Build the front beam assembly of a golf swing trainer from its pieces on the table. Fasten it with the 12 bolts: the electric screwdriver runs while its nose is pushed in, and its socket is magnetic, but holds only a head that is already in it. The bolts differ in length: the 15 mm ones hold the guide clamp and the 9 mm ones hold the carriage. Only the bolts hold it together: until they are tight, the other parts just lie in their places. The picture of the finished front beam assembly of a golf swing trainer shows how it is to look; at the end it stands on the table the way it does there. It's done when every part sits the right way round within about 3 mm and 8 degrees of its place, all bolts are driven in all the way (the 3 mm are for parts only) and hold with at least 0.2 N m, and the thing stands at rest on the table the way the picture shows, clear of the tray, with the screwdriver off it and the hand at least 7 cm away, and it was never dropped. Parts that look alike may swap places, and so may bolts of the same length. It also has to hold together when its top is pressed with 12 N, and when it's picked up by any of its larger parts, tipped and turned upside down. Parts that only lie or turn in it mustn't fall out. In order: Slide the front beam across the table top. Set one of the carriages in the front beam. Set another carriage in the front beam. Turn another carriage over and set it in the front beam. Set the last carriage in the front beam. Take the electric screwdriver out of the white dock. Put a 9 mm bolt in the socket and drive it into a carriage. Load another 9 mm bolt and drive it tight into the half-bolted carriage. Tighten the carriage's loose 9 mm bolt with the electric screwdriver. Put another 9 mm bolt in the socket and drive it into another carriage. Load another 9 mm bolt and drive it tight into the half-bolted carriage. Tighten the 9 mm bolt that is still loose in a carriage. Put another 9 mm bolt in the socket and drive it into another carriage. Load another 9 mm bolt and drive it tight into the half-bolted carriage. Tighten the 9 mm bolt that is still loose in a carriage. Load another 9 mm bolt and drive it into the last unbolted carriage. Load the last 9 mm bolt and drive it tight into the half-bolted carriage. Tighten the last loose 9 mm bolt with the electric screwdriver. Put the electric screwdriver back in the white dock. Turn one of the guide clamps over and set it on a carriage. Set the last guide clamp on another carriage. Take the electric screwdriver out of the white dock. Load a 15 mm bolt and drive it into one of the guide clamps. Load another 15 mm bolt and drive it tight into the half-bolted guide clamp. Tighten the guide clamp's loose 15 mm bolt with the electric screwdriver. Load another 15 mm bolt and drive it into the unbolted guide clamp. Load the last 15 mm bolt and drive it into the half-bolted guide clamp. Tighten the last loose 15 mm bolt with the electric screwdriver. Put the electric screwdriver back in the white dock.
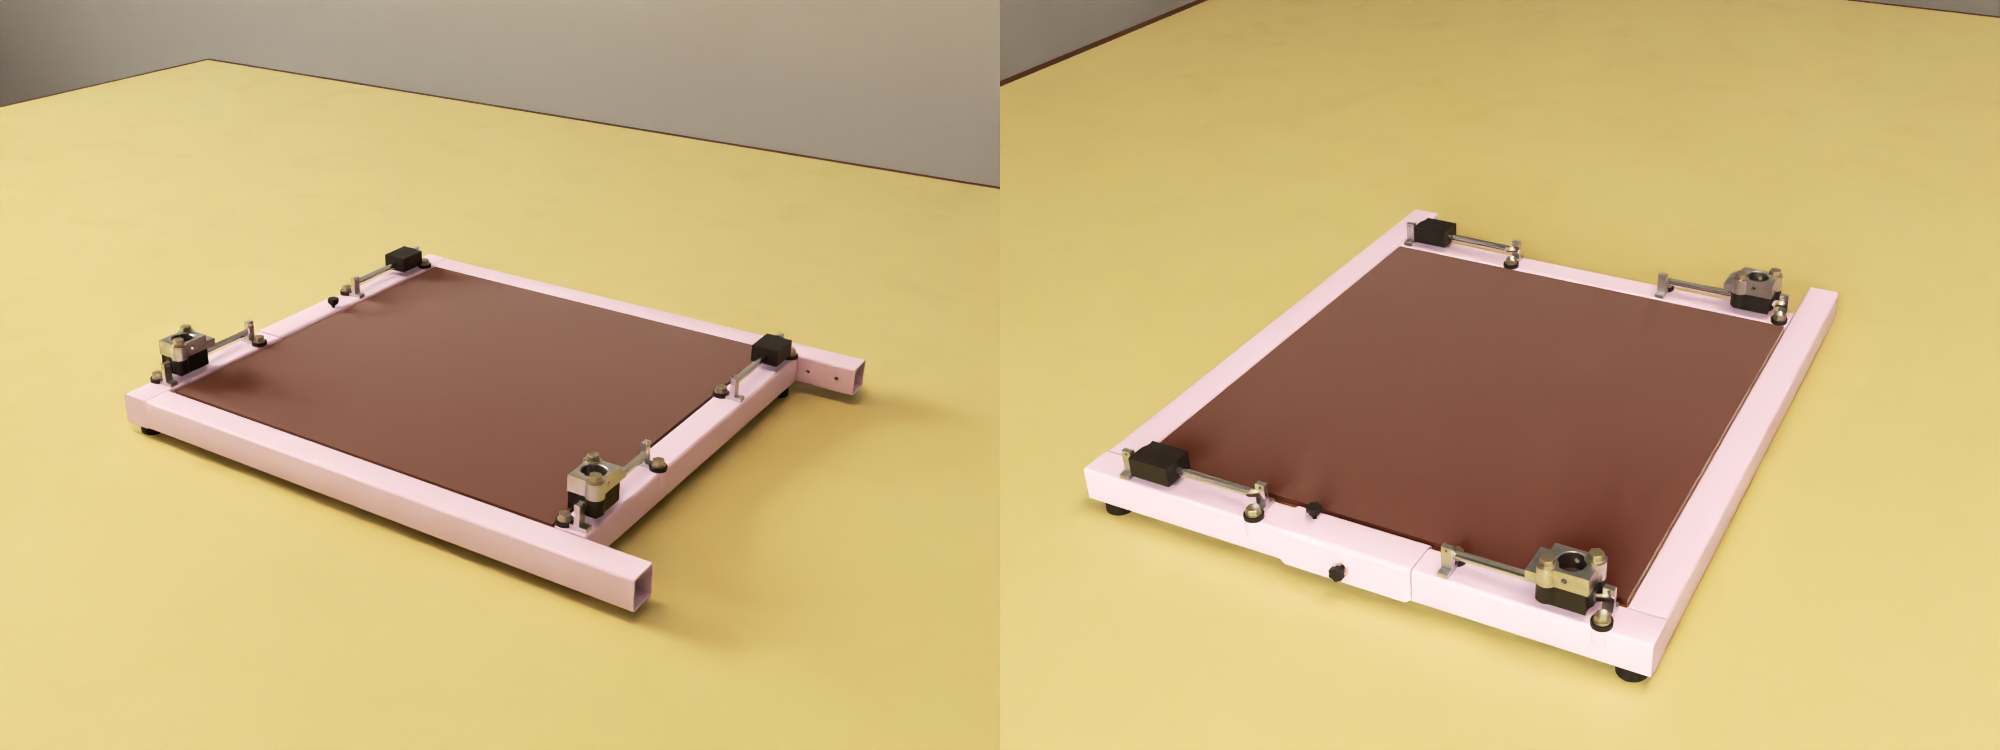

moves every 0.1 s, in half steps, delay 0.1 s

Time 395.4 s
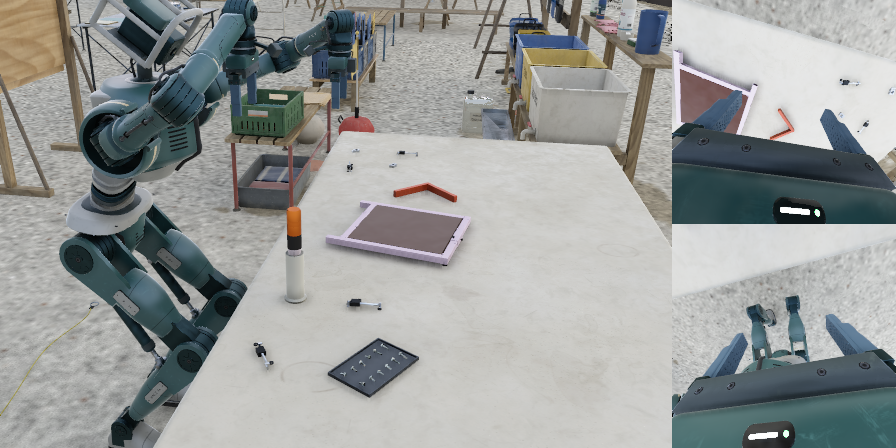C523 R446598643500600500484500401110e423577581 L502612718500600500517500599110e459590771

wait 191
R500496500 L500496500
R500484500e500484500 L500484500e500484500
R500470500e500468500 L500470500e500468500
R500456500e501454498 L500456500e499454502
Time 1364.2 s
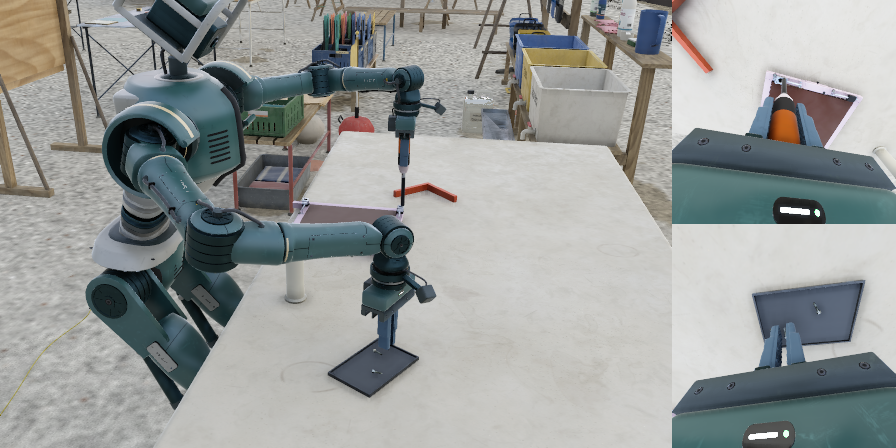C523 R525674513500600500444500417008e455609488 L545639669500600500485500401030e489596718

L500502504
L498502504
hold
L497502501
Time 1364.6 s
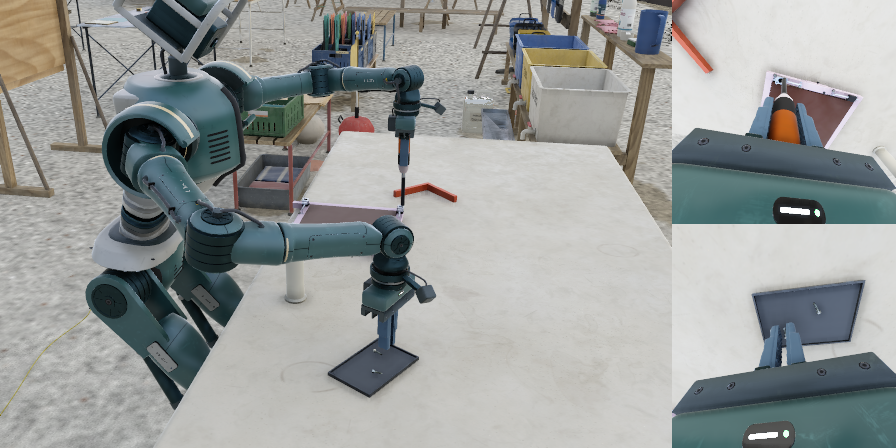C523 R525674513500600500444500417008e455609488 L544639669500600500485500401030e488596718

L498502499
L499502497
hold
L503500499
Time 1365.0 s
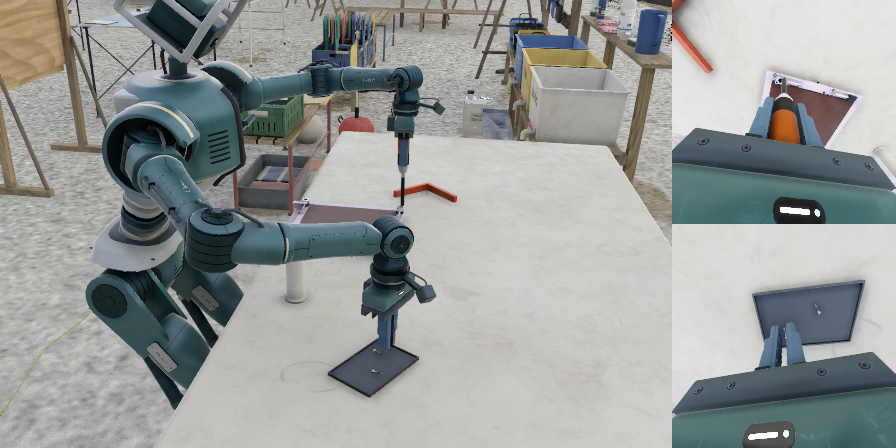C523 R525674513500600500444500417008e455609488 L544639669500600500485501401030e488596718

L504500500
L504500502
L501500503
L497500501
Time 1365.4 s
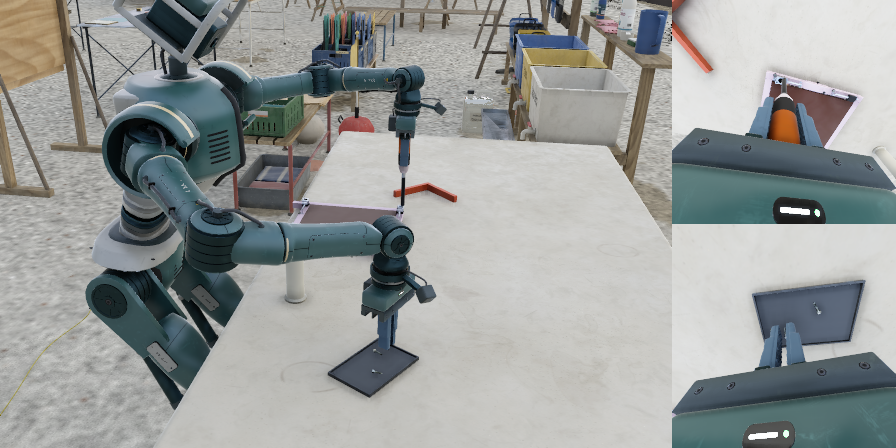C523 R525674513500600500444500417008e455609488 L545639669499600500485500401030e489596718

L495500497
L495500497
hold
hold
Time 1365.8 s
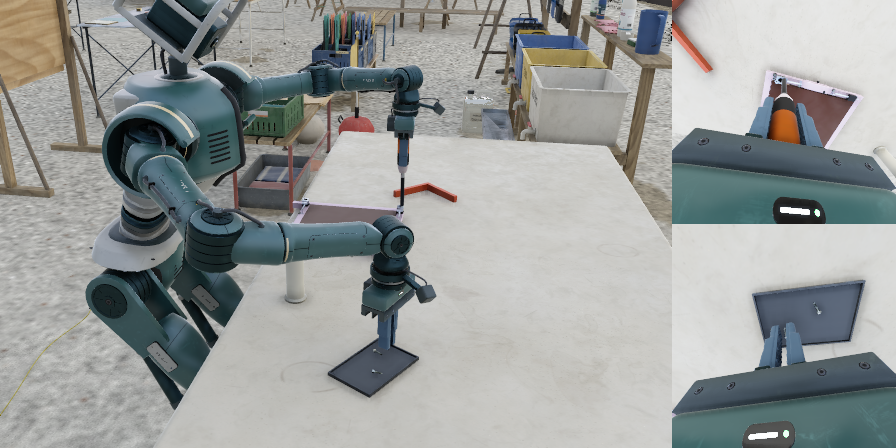C523 R525674513500600500444500417008e455609488 L544639669500600500485500401030e488596718

hold
hold
Le505544491
hold
L504502502
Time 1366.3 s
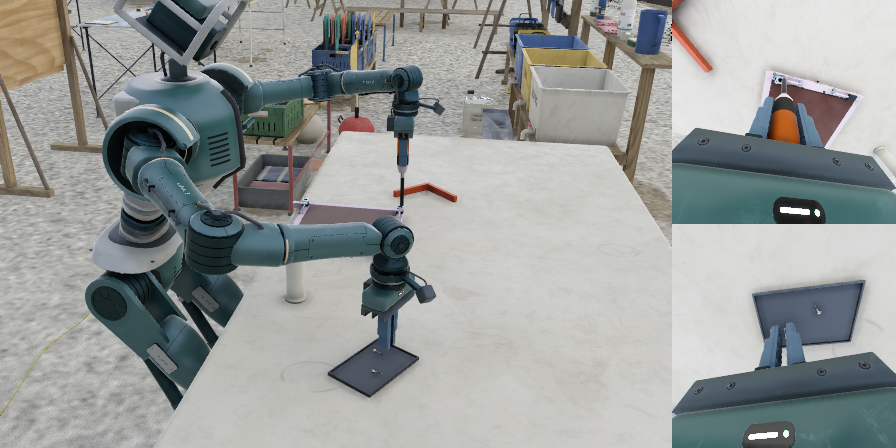C523 R525674513500600500444500417008e455611488 L544640669500600500485500401030e489602717

L507500504
hold
hold
hold
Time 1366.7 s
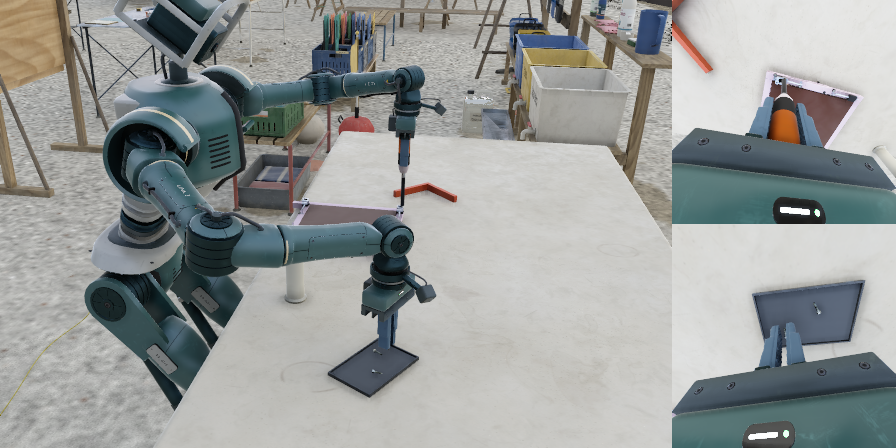C523 R525674513501600500444500417008e455611488 L545640669499600500485500401030e489602717

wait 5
L500500500
L501502498
L501508498
L501514498
L500516500
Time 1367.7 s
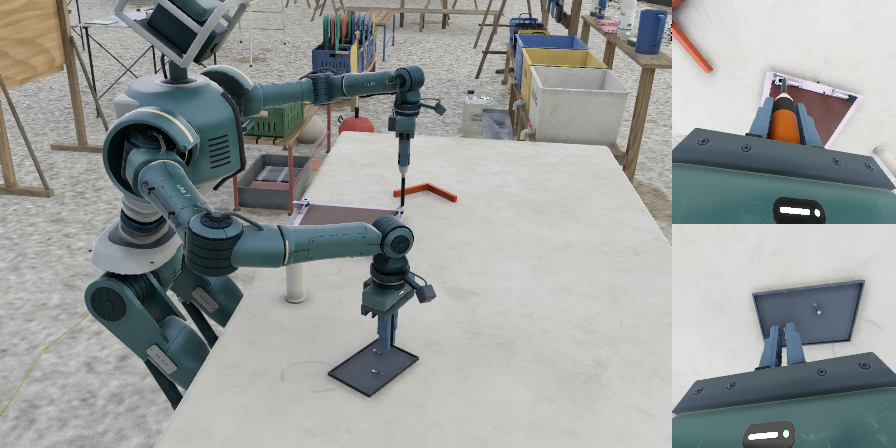C523 R525674513501600500444500417008e455611488 L545640669499600500485500401030e489602717

hold
hold
hold
hold
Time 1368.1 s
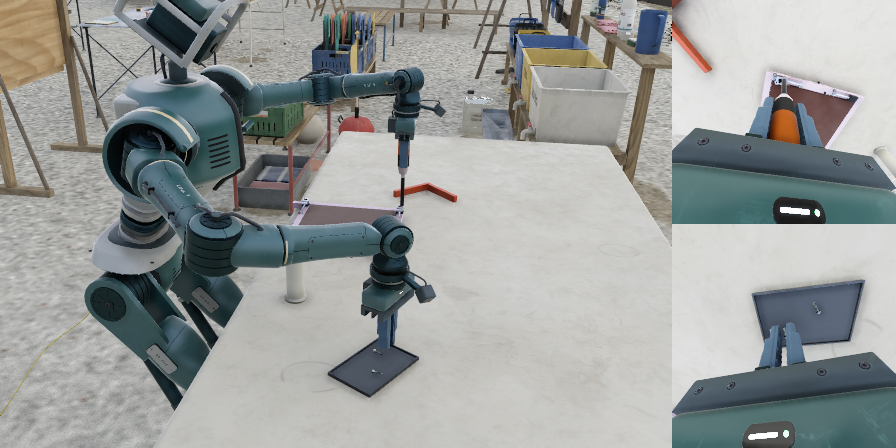C523 R525674513501600500444500417008e455611488 L544641669499600500485500401030e489602717

hold
hold
hold
hold
